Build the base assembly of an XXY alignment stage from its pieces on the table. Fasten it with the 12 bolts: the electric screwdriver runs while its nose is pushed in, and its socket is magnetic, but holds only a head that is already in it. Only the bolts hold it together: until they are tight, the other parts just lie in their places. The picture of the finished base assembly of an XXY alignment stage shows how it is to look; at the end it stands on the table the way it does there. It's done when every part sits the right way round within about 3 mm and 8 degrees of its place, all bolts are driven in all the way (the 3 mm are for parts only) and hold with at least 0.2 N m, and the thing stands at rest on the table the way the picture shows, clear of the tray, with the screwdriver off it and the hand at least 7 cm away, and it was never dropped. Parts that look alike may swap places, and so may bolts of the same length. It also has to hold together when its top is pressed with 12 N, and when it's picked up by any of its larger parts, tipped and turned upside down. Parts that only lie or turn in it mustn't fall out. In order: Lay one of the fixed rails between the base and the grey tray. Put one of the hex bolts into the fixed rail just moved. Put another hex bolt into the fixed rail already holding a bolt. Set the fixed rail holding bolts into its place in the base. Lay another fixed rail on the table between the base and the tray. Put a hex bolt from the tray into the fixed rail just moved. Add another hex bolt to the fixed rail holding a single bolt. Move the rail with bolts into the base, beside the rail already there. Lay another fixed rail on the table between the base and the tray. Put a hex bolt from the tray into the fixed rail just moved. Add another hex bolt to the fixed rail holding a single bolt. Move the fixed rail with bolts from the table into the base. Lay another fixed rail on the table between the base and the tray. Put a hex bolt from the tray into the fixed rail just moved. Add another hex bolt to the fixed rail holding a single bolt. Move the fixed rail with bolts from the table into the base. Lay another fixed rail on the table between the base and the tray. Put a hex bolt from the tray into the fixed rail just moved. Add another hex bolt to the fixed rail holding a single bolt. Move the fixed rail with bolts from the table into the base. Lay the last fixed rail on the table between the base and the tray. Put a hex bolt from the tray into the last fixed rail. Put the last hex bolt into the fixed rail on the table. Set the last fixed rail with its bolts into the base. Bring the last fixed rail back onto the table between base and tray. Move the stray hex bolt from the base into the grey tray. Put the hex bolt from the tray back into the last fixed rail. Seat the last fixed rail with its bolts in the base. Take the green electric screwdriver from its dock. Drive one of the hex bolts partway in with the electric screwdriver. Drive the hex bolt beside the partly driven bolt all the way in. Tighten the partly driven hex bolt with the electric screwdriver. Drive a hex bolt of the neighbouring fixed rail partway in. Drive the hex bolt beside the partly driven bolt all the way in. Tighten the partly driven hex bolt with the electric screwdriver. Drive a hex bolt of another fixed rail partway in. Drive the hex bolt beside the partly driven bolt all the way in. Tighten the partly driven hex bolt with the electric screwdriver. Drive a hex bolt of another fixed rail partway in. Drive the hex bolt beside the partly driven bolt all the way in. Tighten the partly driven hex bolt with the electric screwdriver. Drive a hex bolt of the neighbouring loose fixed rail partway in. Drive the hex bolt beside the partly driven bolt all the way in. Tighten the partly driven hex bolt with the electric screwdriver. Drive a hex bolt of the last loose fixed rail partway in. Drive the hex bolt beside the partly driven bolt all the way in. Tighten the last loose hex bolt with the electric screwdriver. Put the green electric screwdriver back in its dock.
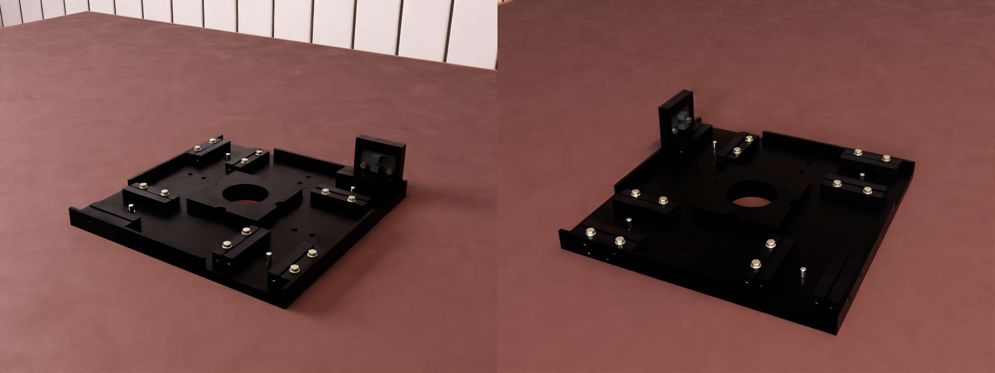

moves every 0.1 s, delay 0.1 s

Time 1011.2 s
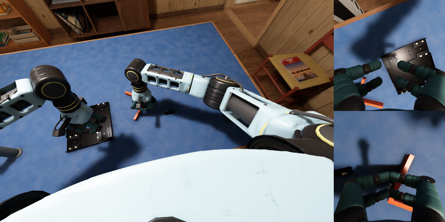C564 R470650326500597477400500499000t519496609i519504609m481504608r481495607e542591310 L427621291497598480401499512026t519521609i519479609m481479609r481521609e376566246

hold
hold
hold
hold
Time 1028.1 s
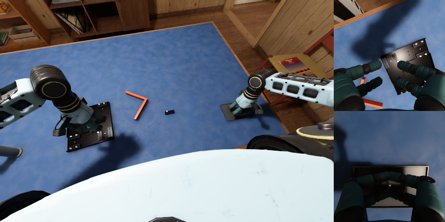C564 R588652320504597477402500481000t519496609i519504609m481504608r481495607e617556274 L424616289497598480401500513026t519521609i519479609m481479609r481521609e373561245

Ri500495497m500497498r500502499
Rm500498498
Ri500496497r500502499
hold
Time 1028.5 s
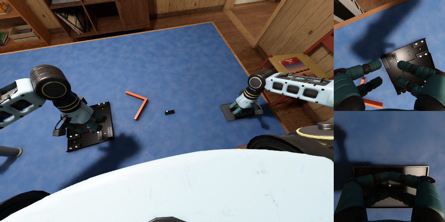C564 R588652320504597477402500481000t519496609i519504609m481504608r481495608e617556274 L424616289497598480401500513026t519521609i519479609m481479609r481521609e373561245

hold
Rm500497498
Ri500495497r500503498
Rt500504497i500494496m500496497
Rt500503498i500496497m500498499r500502499
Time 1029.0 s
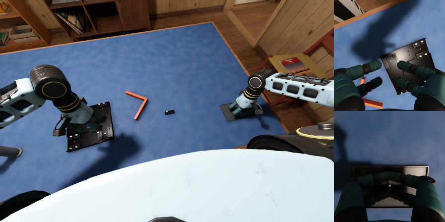C564 R588652320504597477402500481000t519496609i519504609m481504608r481495608e617556274 L424616289497598480401500513026t519521609i519479609m481479609r481521609e373561245

Rr500501499
Rt500499499i500500499m500502500r500498500
Rt500494500i500506500m500506501r500494501
Rt500492500i500508500m500508501r500493501
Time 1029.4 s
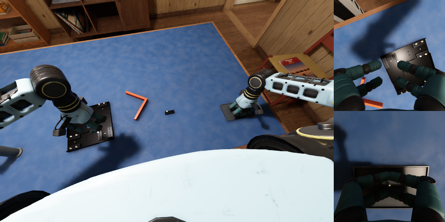C564 R588652320504597477402500481000t519494609i519506609m481506608r481493608e617556274 L424616289497598480401500513026t519521609i519479609m481479609r481521609e373561245

hold
hold
hold
hold
hold
